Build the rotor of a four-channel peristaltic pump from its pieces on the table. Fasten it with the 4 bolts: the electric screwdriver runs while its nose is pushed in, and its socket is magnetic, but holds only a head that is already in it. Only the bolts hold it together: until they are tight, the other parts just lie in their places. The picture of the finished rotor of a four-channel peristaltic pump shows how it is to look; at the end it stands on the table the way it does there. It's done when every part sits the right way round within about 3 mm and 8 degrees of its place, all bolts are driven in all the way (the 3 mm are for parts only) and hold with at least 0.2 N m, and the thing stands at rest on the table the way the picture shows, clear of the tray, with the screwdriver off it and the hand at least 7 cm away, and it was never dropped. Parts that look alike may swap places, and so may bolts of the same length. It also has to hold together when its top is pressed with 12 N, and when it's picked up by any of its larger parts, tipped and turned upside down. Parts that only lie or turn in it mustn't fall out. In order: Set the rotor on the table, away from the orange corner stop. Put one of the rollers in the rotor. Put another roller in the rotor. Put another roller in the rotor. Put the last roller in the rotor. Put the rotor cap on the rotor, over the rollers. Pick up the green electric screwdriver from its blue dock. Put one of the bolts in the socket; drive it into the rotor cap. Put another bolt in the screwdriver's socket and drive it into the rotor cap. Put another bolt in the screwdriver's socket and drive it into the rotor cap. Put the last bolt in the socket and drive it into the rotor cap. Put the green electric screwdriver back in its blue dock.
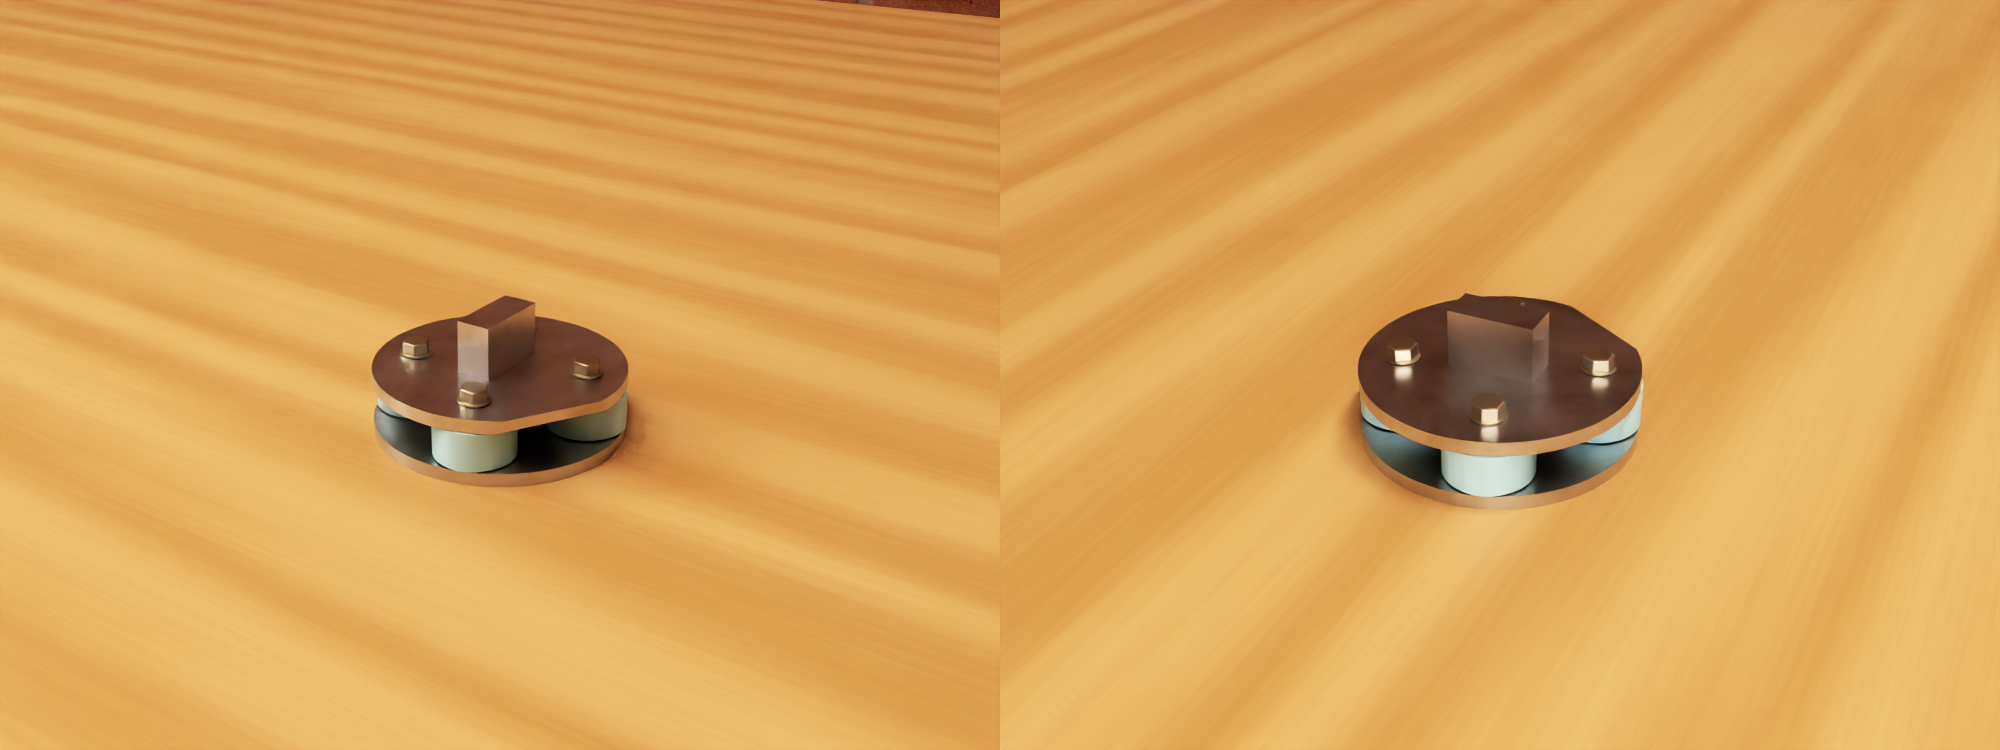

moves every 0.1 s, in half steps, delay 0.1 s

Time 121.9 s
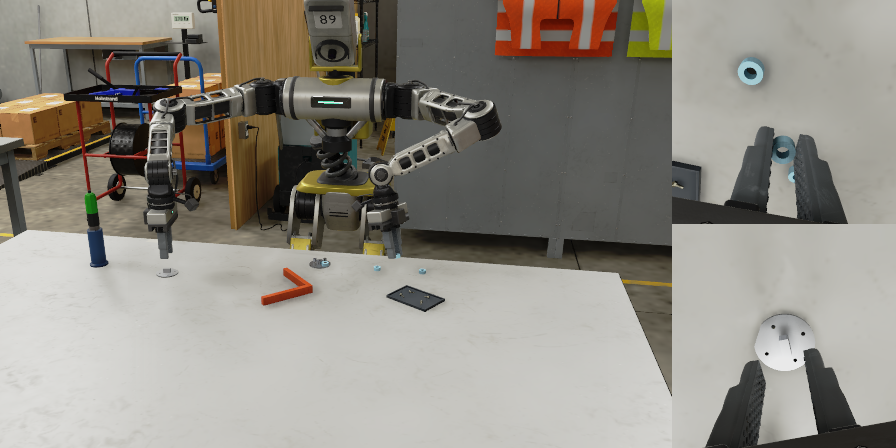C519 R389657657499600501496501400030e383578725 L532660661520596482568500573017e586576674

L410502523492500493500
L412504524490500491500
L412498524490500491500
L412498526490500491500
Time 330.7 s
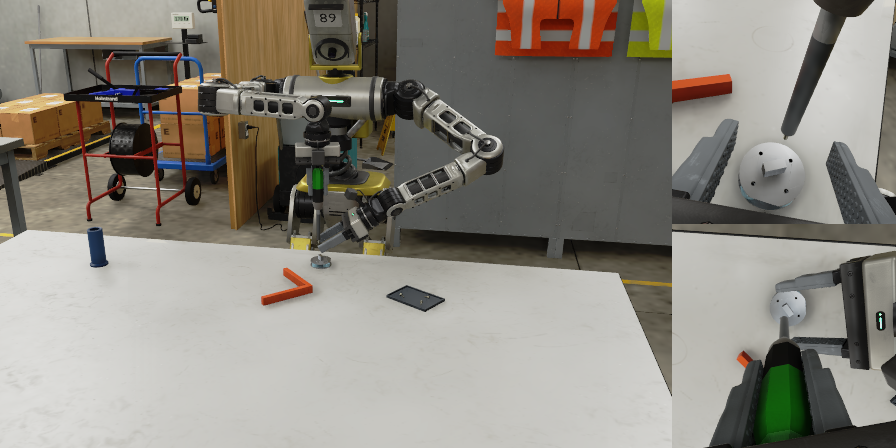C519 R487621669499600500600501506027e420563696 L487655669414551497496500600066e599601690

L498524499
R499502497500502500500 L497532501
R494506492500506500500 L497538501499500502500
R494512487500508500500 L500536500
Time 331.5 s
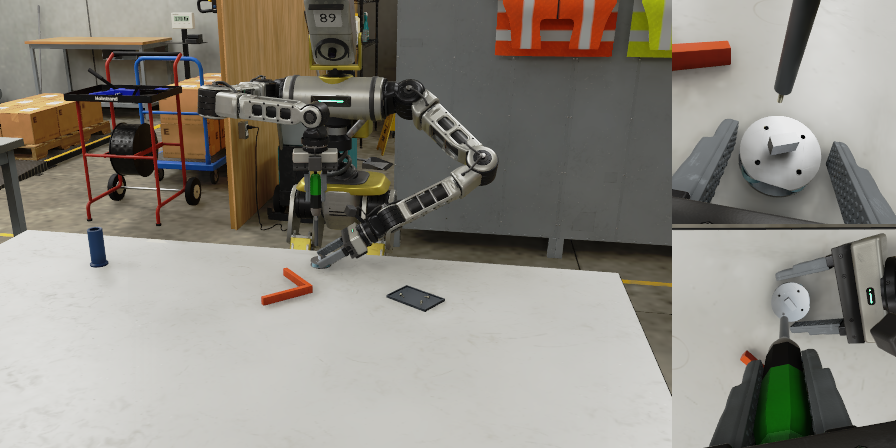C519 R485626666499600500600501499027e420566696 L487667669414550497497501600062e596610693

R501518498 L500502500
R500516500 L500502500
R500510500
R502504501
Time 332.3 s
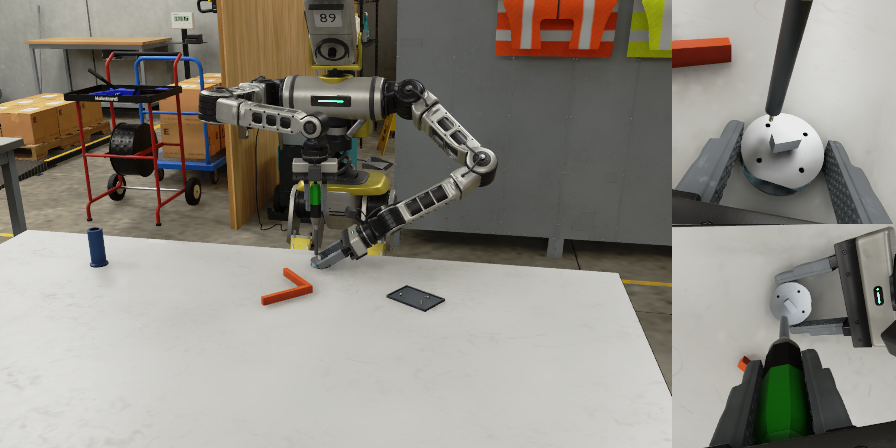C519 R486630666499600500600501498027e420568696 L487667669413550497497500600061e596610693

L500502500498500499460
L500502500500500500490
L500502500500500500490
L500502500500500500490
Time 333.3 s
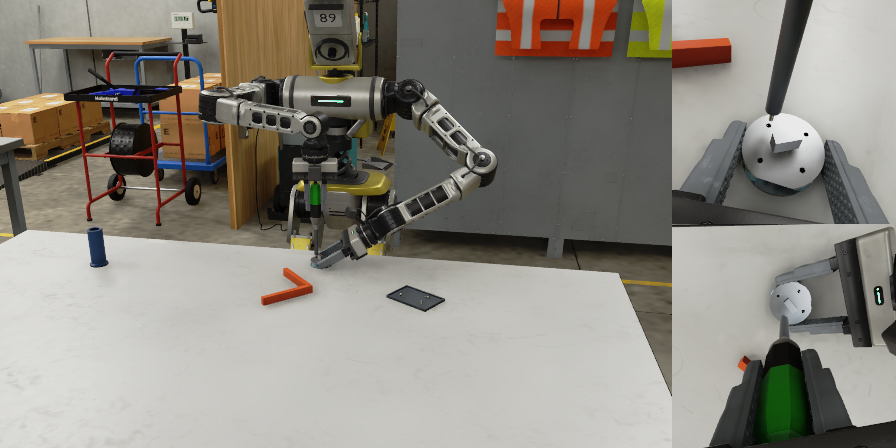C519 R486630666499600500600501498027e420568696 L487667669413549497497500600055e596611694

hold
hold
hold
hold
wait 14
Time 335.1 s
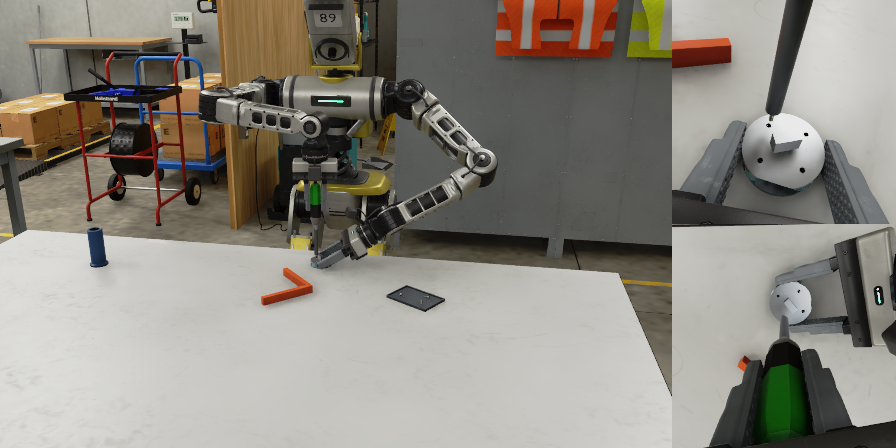C519 R486630666499600500600501498027e420568696 L487667669413549497497500600055e596611694

hold
hold
hold
hold
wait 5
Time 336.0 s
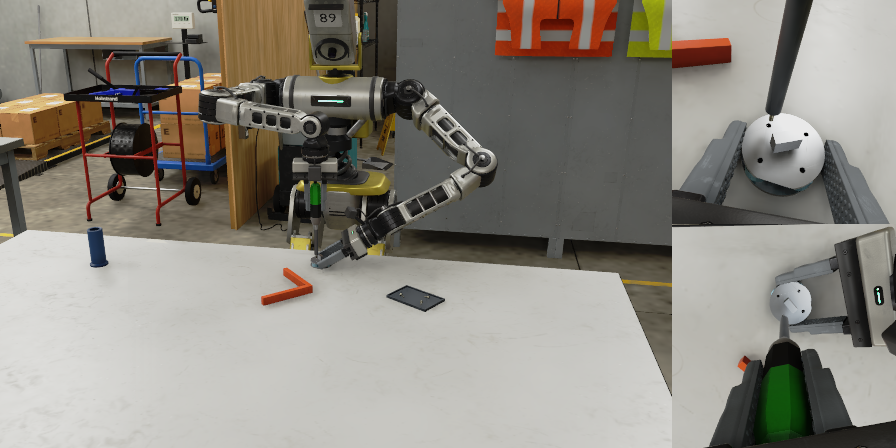C519 R486630666499600500600501498027e420568696 L487667669413549497497500600055e596611694

hold
hold
hold
hold
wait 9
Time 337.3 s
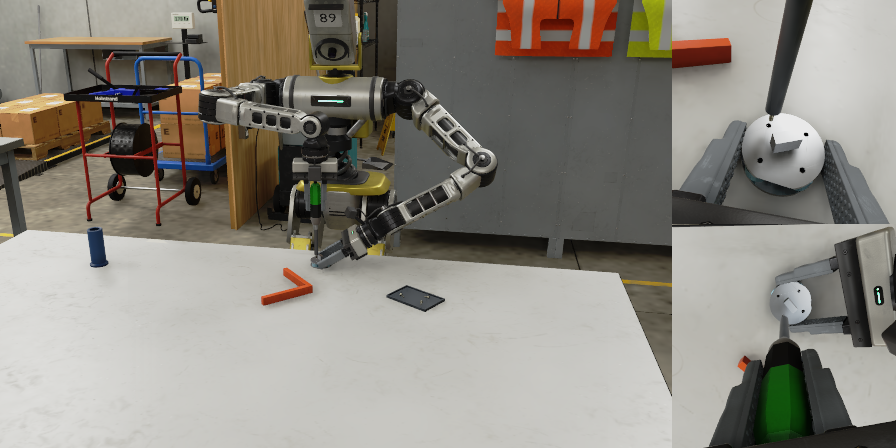C519 R486630666499600500600501498027e420568696 L487667669413549497497500600055e596611694

hold
R498500499
R498502499
R497504501
R498504499
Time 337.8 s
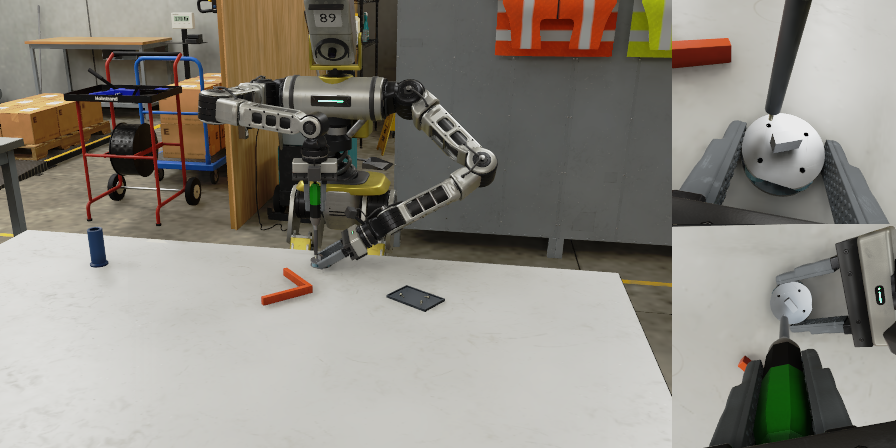C519 R485631666499600500600501498027e420568696 L487667669413549497497500600055e596611694

R498504499
R500506500
R500506500
R500504500
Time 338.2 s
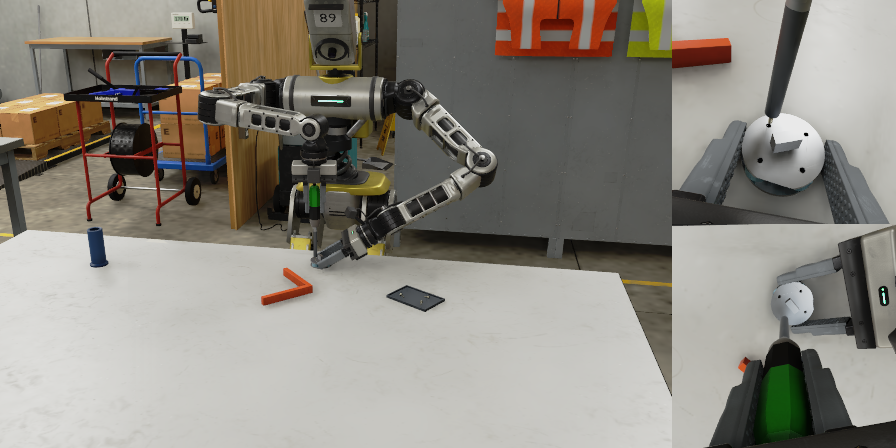C519 R485632666499600500600501498027e420569696 L487667669413549497497500600055e596611694

R500504500
R500504500
R500504500
hold
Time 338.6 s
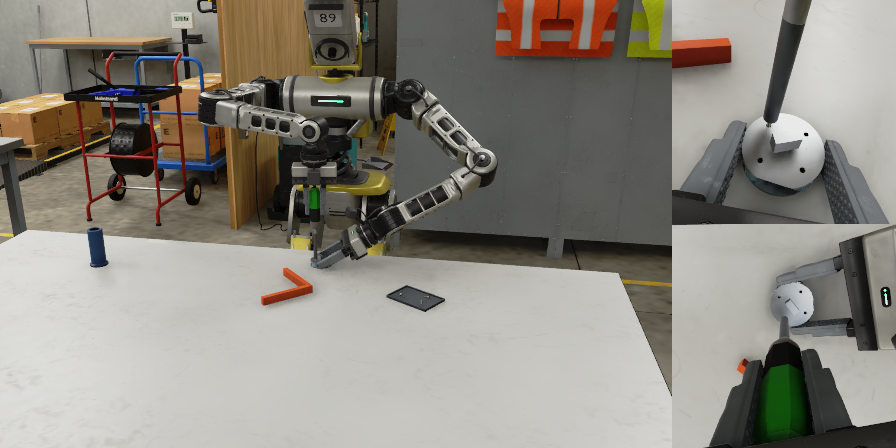C519 R485633666499600500600501498027e420570696 L487667669413549497497500600055e596611694

hold
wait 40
R500500500
R500508500
R500516500
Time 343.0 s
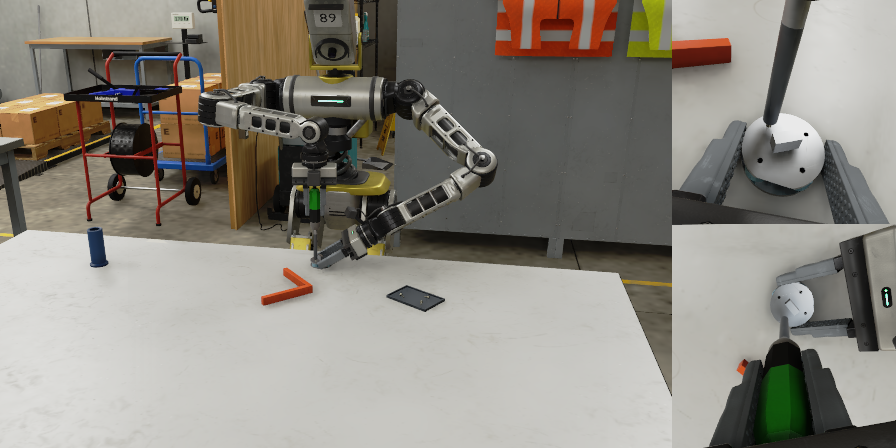C519 R485634666499600500600501498027e420570696 L487667669413549497497500600055e596611694

R499518502
R499518502
hold
hold
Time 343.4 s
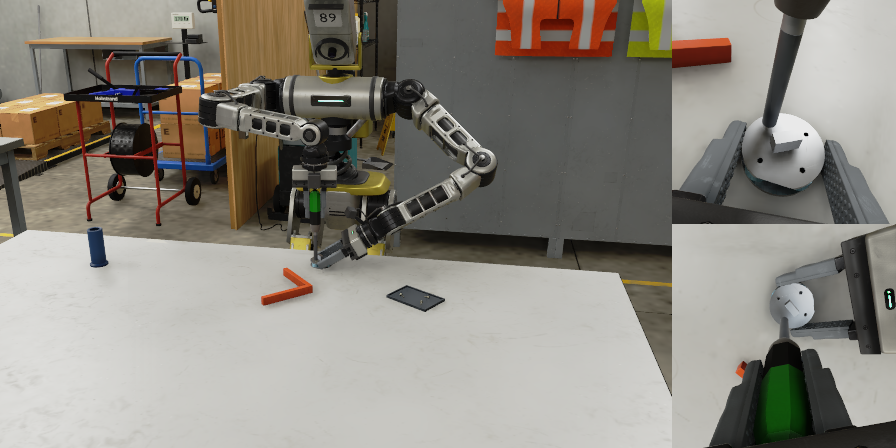C519 R485635666499600500600501498027e420571695 L487667669413549497497500600055e596611694

R498514499501500498500
R500514500
hold
R500514500 L500502500501500498500
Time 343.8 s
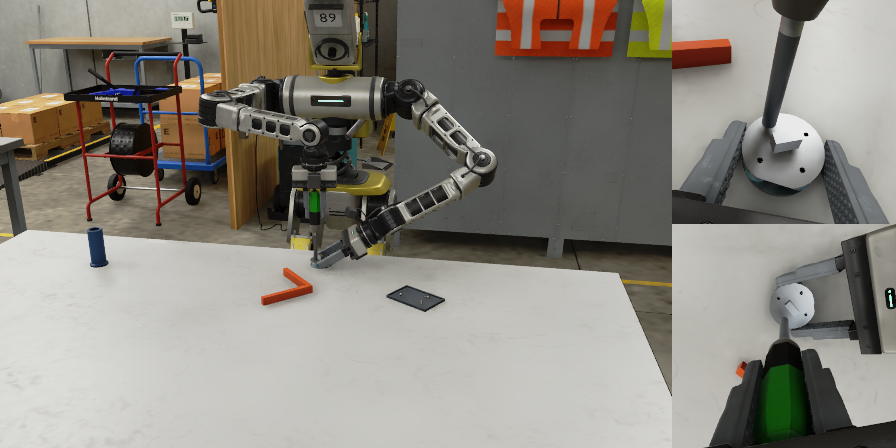C519 R485635666499600500600501498027e420571695 L487667669413549497497501600055e596611694

hold
R500516500
hold
R500514500
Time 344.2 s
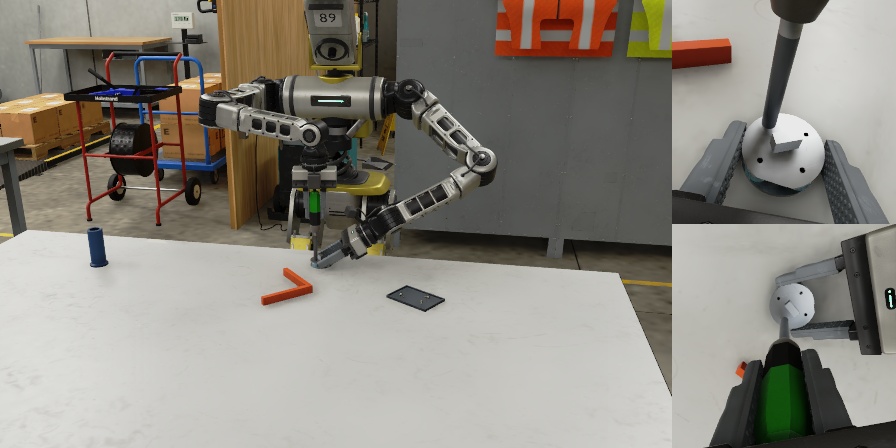C519 R485635666499600500600501498027e420571695 L487667669413550496496501600055e596610693

hold
hold
R500514500
hold
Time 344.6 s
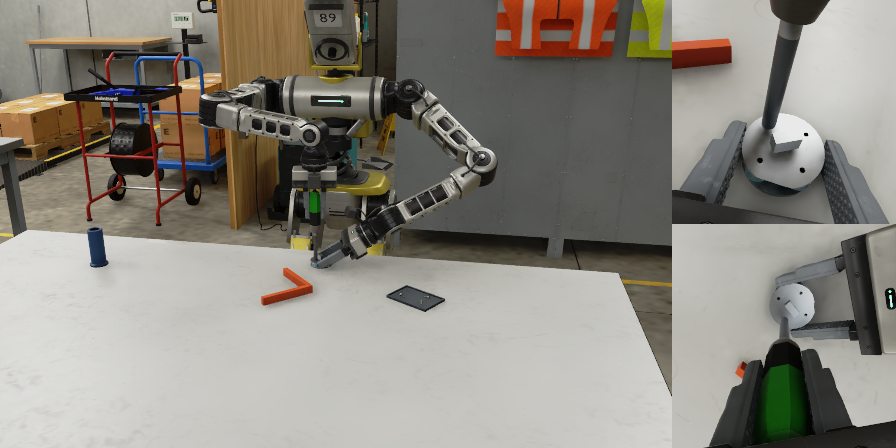C519 R485635666499600500600501498027e420571696 L487667669413550496496501600055e596610693

R500514500
hold
hold
R500514500
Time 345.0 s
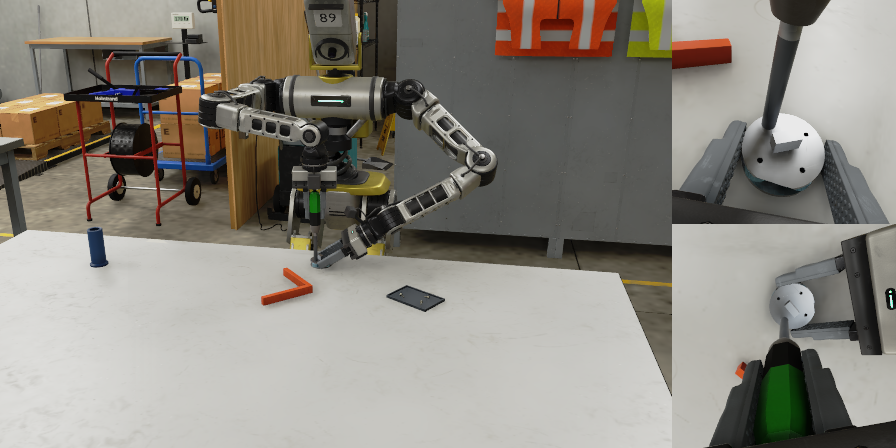C519 R485636666499600500600501498027e420571695 L487667669413550496496501600055e596610693

R500516500
hold
hold
R500514500
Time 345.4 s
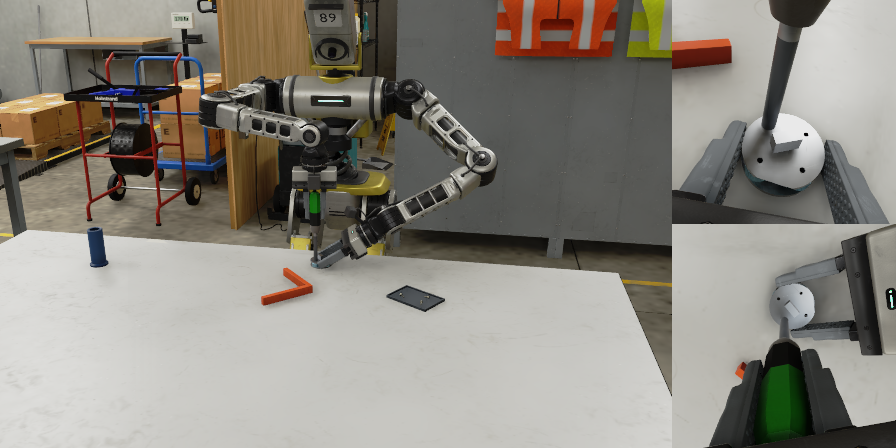C519 R485636666499600500600501498027e420571695 L487667669413550496496501600055e596610693

hold
hold
R500514500
hold
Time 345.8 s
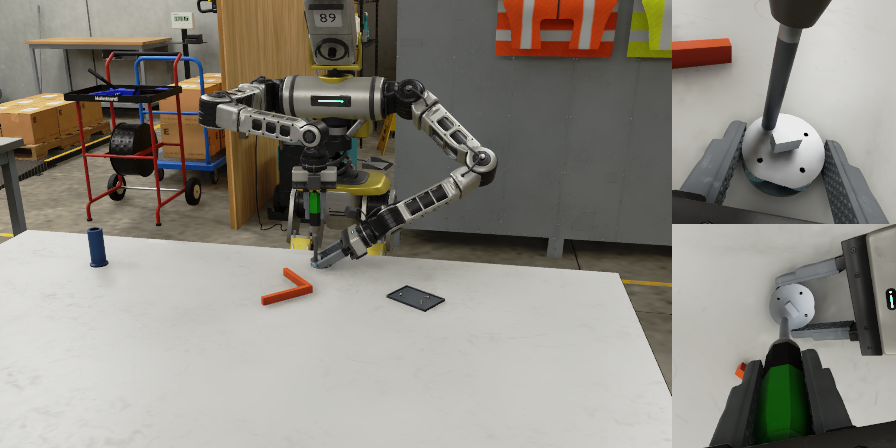C519 R485636666499600500600501498027e420571695 L487667669413550496496501600055e596610693

R500516500
hold
hold
hold
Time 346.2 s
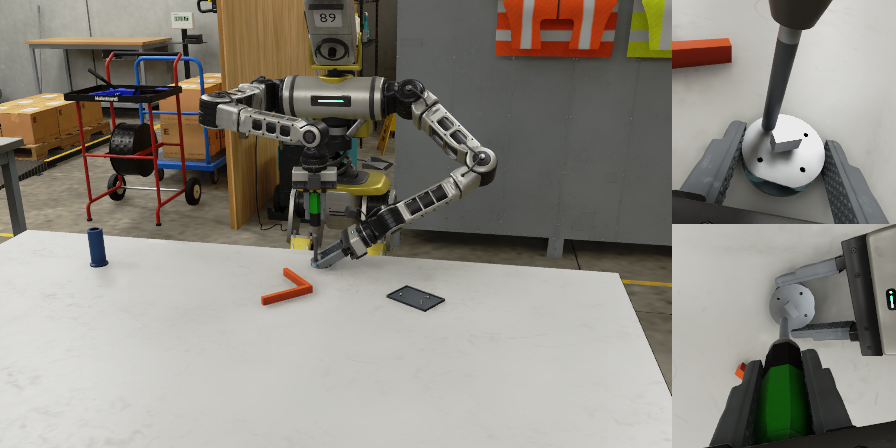C519 R485636666499600500600501498027e420571695 L487667669414550497496500600055e596610693

L500502500
hold
Re495536503
hold
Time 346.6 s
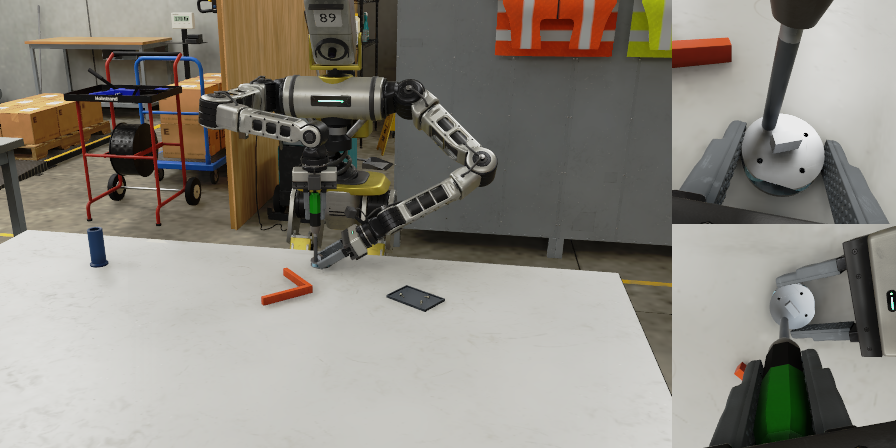C519 R485636666499600500600501499027e420571695 L487667669413550497497500600055e596611693

hold
hold
hold
hold
hold
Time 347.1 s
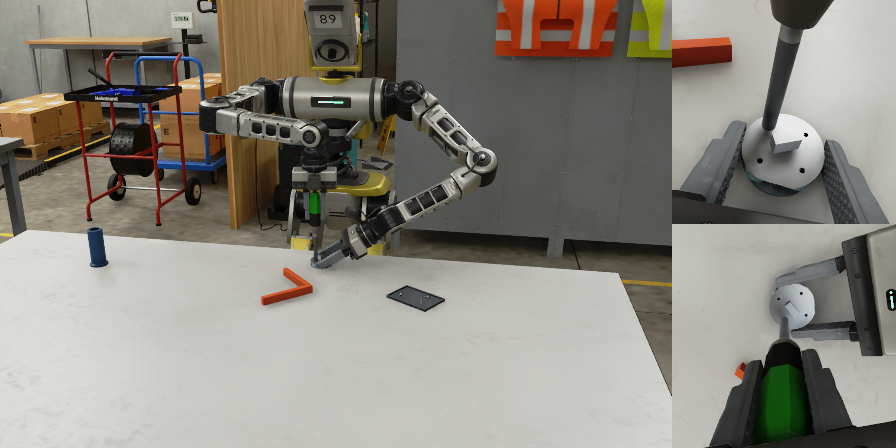C519 R485636666499600500600501498027e420575696 L487667669414550497496500600055e596610693

hold
hold
hold
hold
hold
hold
hold
R500516500
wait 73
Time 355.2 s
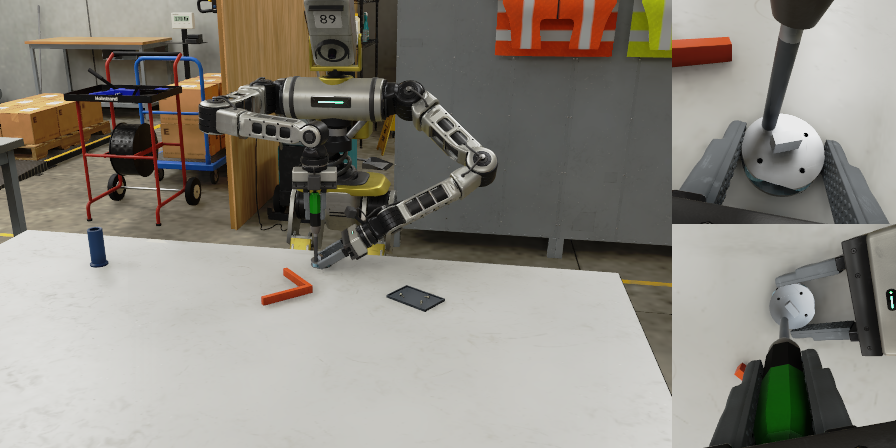C519 R485636666499600500600501498027e420575696 L487667669414550497496500600055e597610693

hold
hold
hold
hold
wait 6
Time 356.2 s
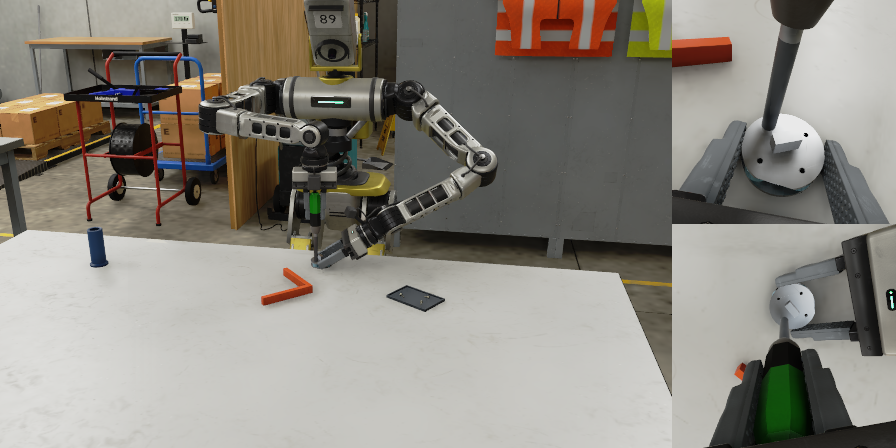C519 R485636666499600500600501498027e420575696 L487667669414550497496500600055e597610693

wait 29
R500514500
R499508502
R499502502
R500490500
R500480500
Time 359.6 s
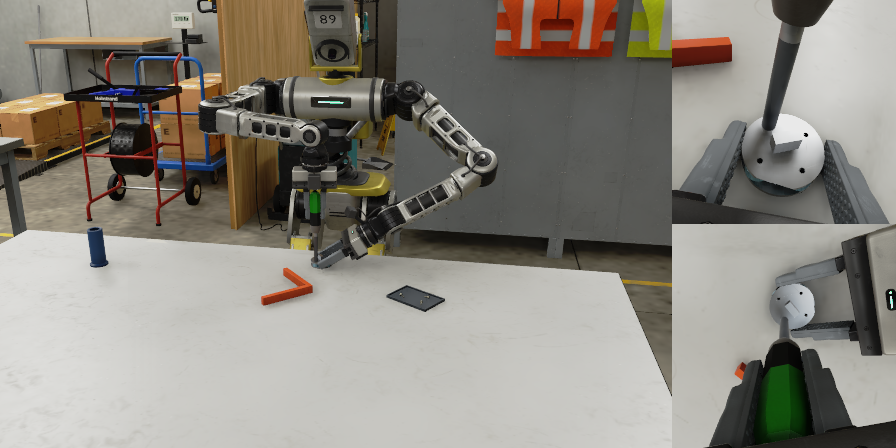C519 R485635666499600499600501498027e420574696 L487667669414550497496501600055e597610693

R500474500
R498474499 L500502500500500500514
R498486499 L500502500500500500511
R500496500
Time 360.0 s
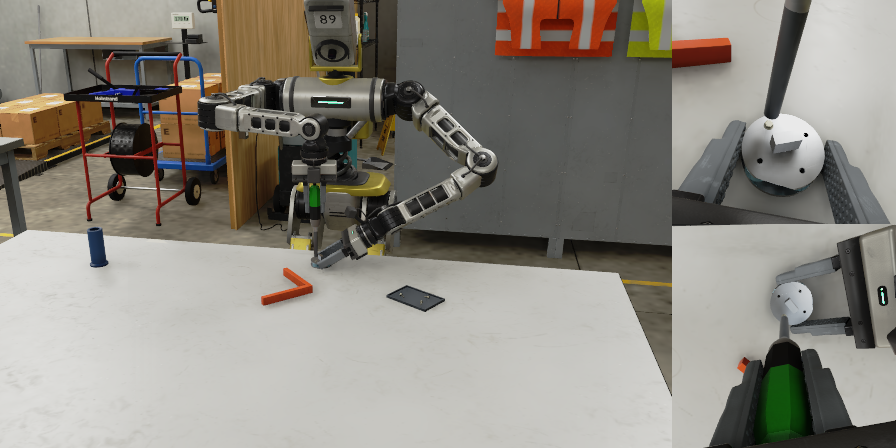C519 R485631666499600500600501498027e419572696 L487667669413550497497501600069e597611693

hold
R500498500 L501500498
R499492502 L504496499
R499482504 L513488500
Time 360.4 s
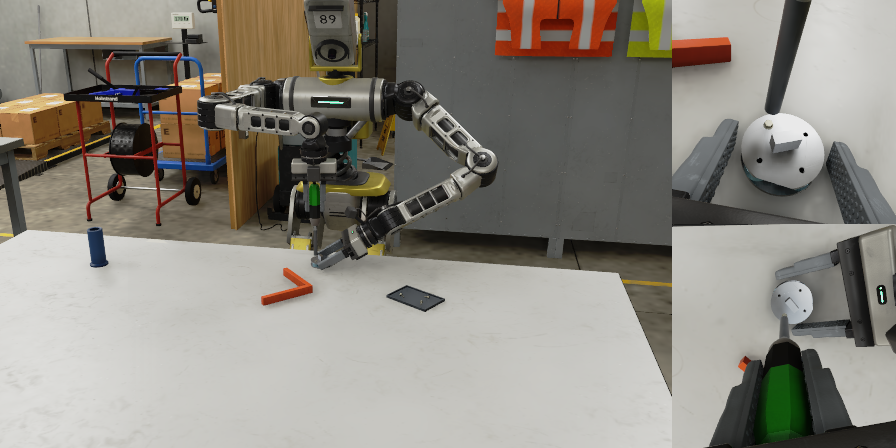C519 R485630666500600500600500498027e419572696 L487667669413550497497500600066e597610693

R494472511 L523478501
R489464520 L534470500
R484460529 L544462502
R482458534 L554462497497502497494
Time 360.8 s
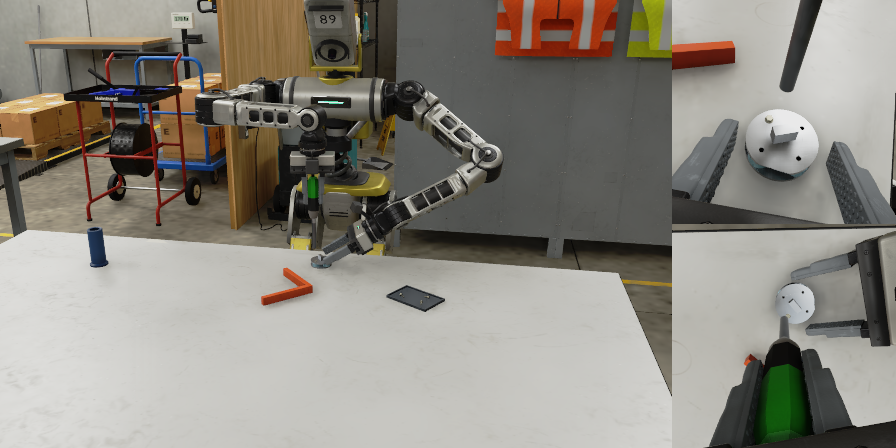C519 R484624669500600500600500498027e416568697 L493662669413550497497500600066e604605696

R482462534 L561470488493506489500
R486470529 L559480475485510480487
R491480522 L554494459478516472500
R494488513 L547504446472520463485
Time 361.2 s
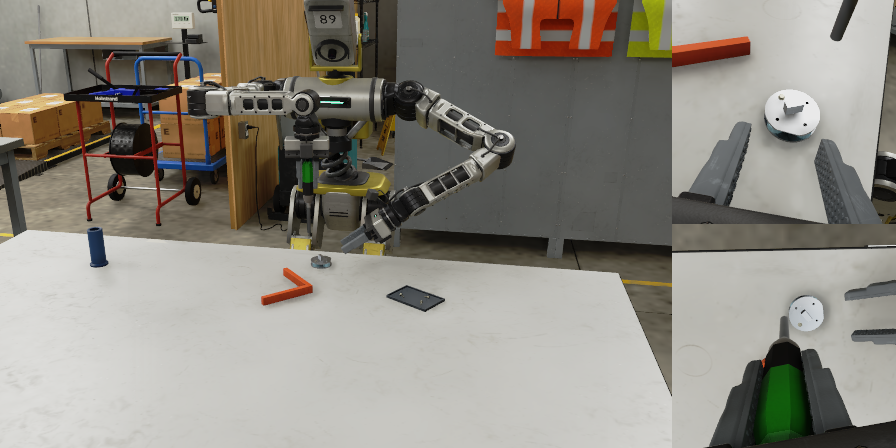C519 R480617675500600499600500498027e412565699 L504656667418557497501507600048e609598698

R498494506 L544510437468522456500
R499496502 L541512433467522453488
R500498500 L542510430467524453500
L542508430467526453493
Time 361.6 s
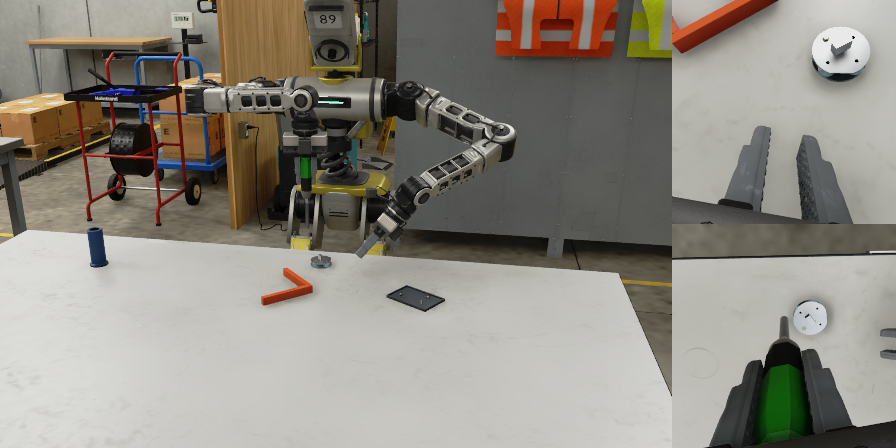C519 R480616677499600500600500498027e411564700 L515658652441580492525528593021e606592691

L544508430471528453500
L544508430476528450500e461482460
L544508430481530450500
L541506431483532448500
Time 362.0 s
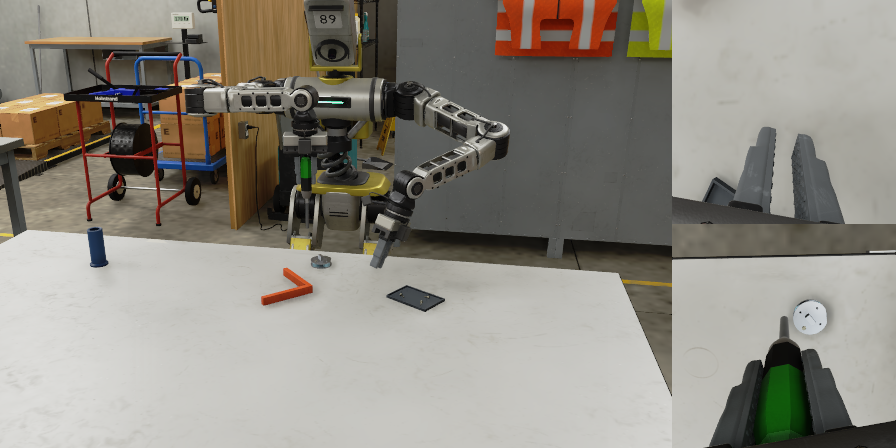C519 R480616677499600500600501498027e411564700 L525660636471594483554531578014e598589683

L543506432484532446500
L543506434485532449500
L539504439488530454500
L531502449489524463500
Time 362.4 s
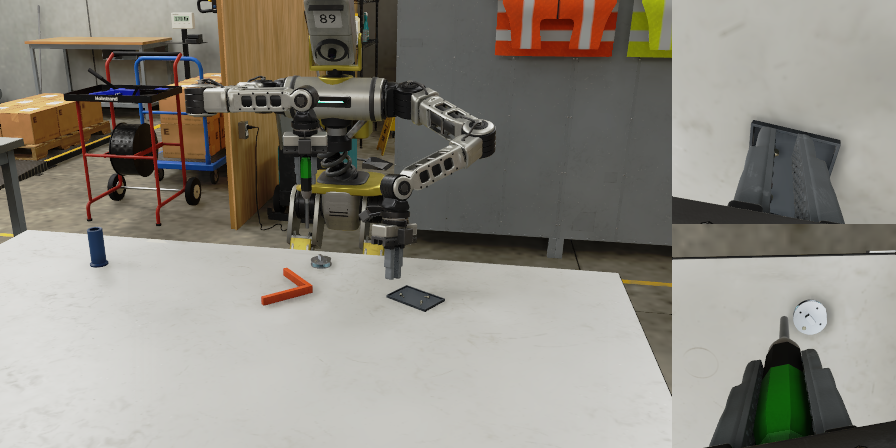C519 R480616677499600500600501498027e411564700 L534661621503597476580512559014e587587675

L522500465492516474500
L513502479495510484500
L505500491
L501500498
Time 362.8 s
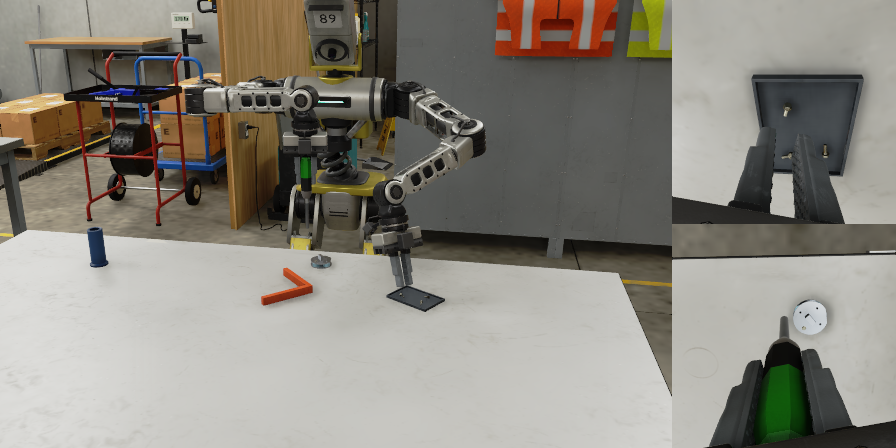C519 R480616677500600500600500498027e411564700 L539661615517594470587500550014e583587674

L500500500500500500500
hold
L499500502
hold
hold
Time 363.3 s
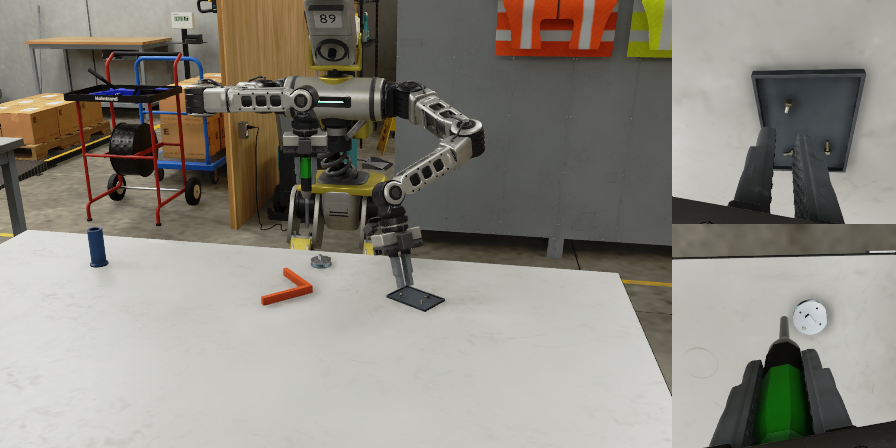C519 R480616677500600500600500498027e411564700 L539661614517594470587500549014e582586673

hold
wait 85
L500502500500500500503
L500506500500498500500
L500512500500498500493
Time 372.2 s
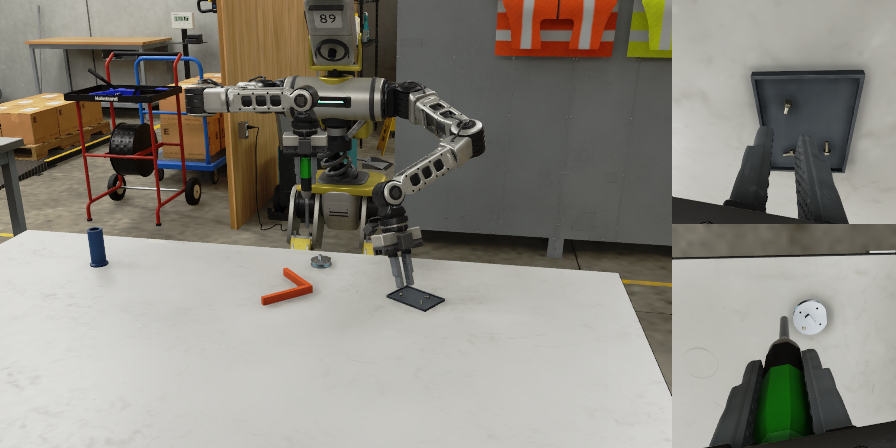C519 R480616677500600500600500498027e411564700 L539661614517594470587500550017e583587673

L498516499500498500500
L498520499500496500500
L498522499
L498520499500498500500
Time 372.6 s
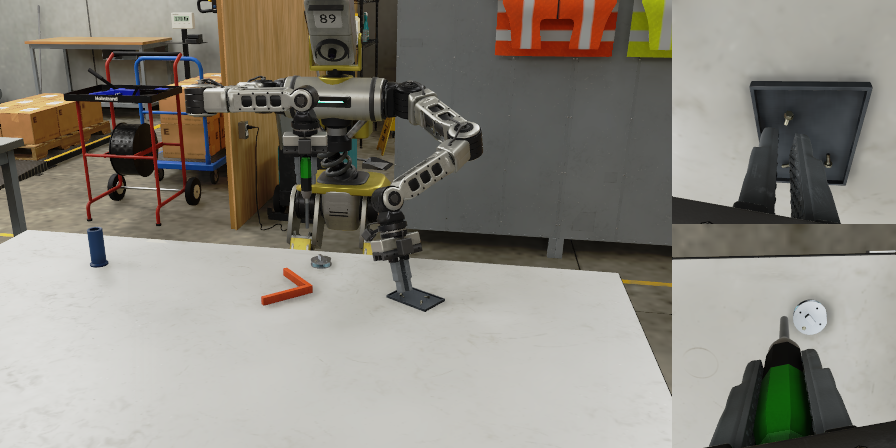C519 R480616677500600500600500498027e411564700 L538666614518594471586500552011e581589673

L500514500
L500508500500498500503
L500504500
L500502500500500500497
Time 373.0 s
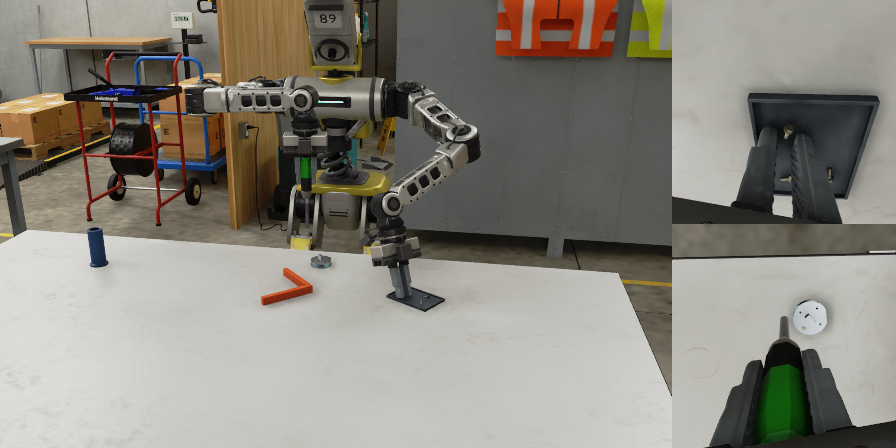C519 R480616677500600500600500498027e411564700 L538668614518594471585500553014e580590673

hold
hold
hold
hold
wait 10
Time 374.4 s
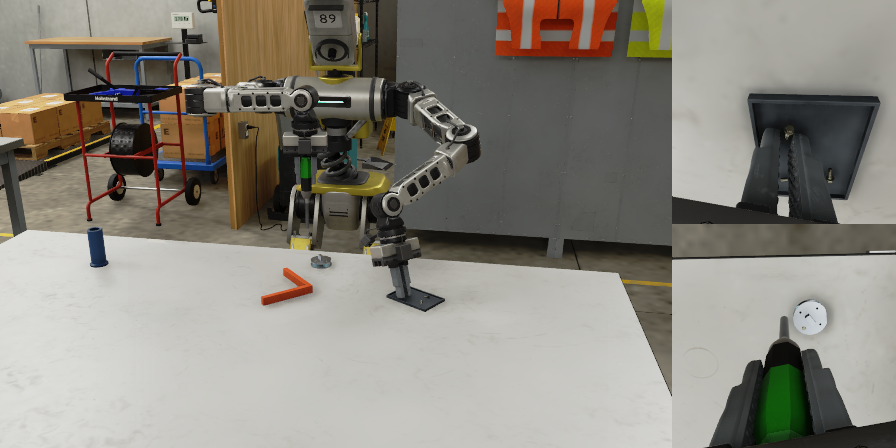C519 R480616677500600500600500498027e411564700 L538668614518594471585500553009e580590673

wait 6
L500502500500500500497
hold
L502502501500500500497
hold
hold
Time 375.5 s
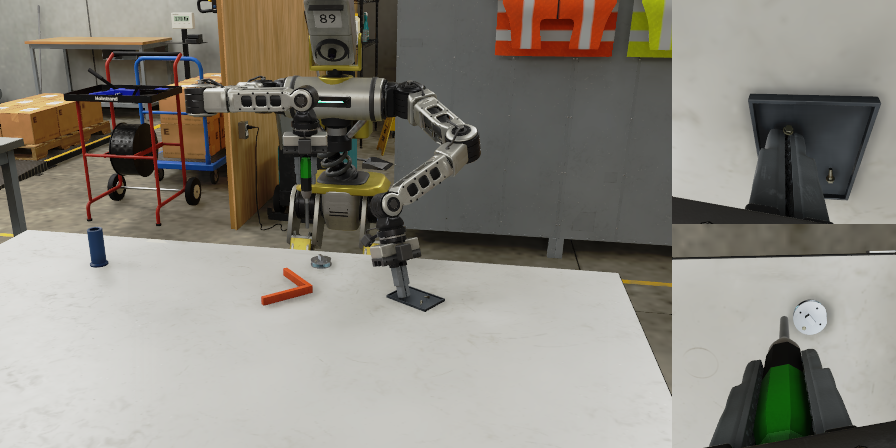C519 R480616677500600500600500498027e411564700 L538668614518594471585500553002e580590673

L500502500500500500504
hold
hold
hold
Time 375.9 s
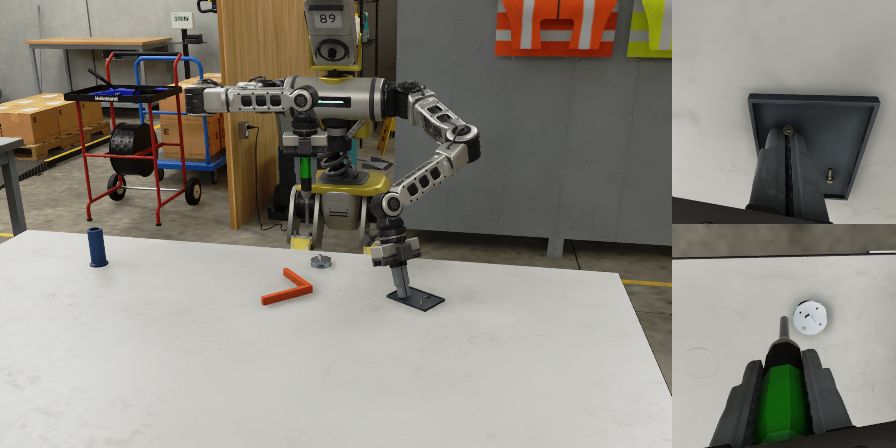C519 R480616677500600500600500498027e411564700 L538668614518594471585500553002e580590673

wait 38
L500500500
L500496500
L500488500
L497476503499498502500
L492470510502496507500
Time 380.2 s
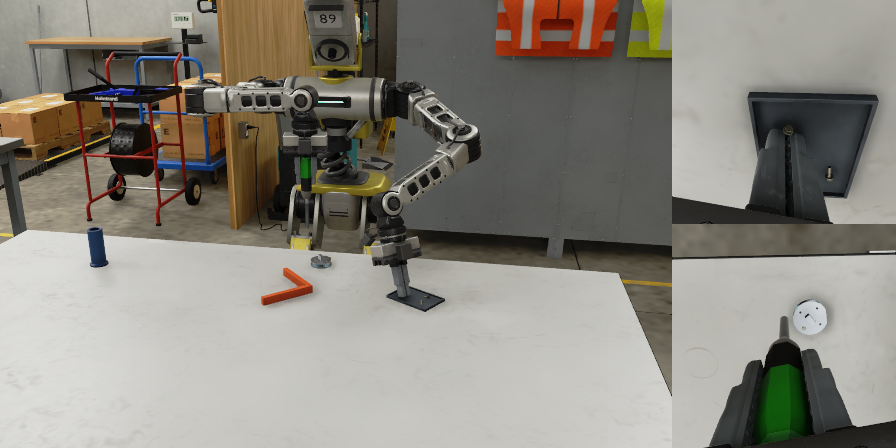C519 R480616677500600500600500498027e411564700 L538666614518594471585500553002e581589673

L484472524505490516500
L475480538508484528500
L467490550511476537500
L459496560513472544500
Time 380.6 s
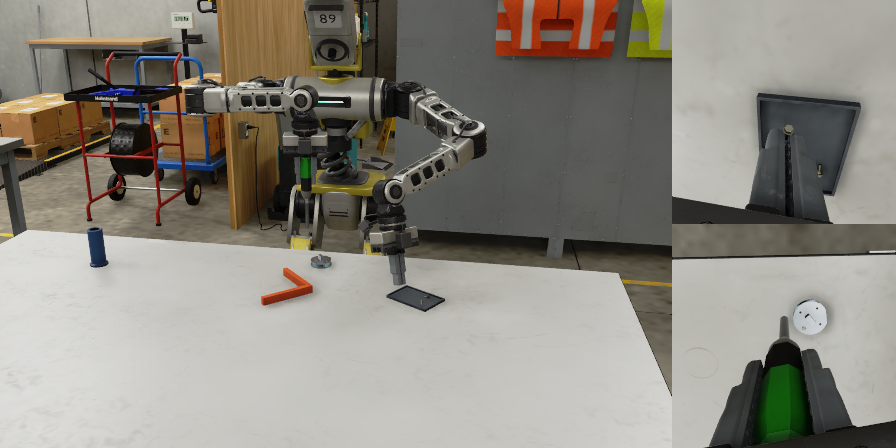C519 R480616677500600500600500498027e411564700 L535661619509596474581508559002e585587675

L455498565512472548500
L454498565514470549500
L454498565515470549500
L454498565518472548500e540510532
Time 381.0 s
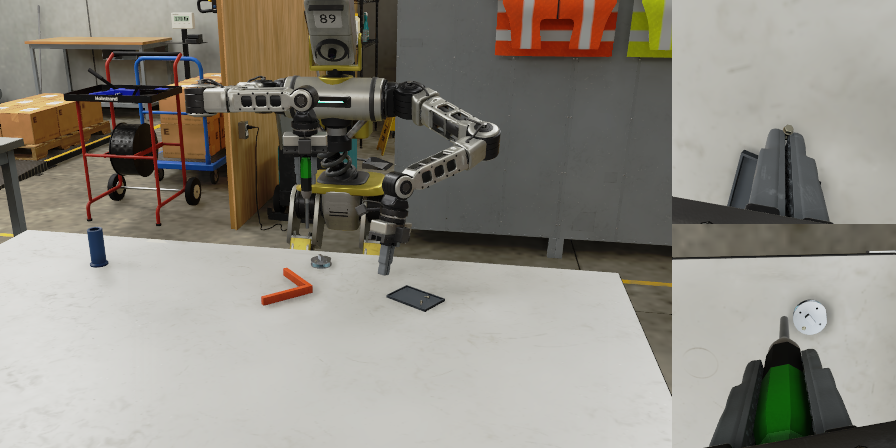C519 R480616677500600500600500498027e411564700 L524660635476595483556528578002e597591683

L455496565520474547500
L455494565525474546500
R501498498 L455494567527476545500
R502500494 L455494567530478543500
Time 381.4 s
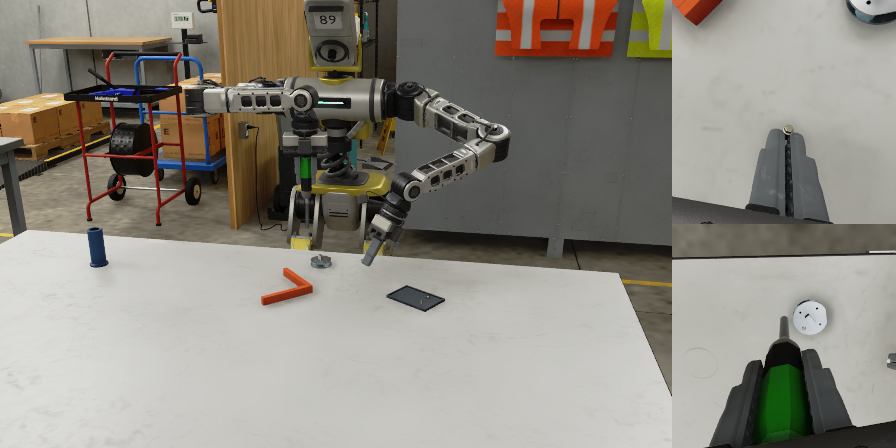C519 R480616677500600500600500498027e411565700 L514659649447584490528529591002e604594690

R503502484500502500500 L455492565532478544500
R507504477500504500500 L459494562532478544500
R511506472500504500500 L457494555529480541500
R516508471498504499500 L455494546523484533500
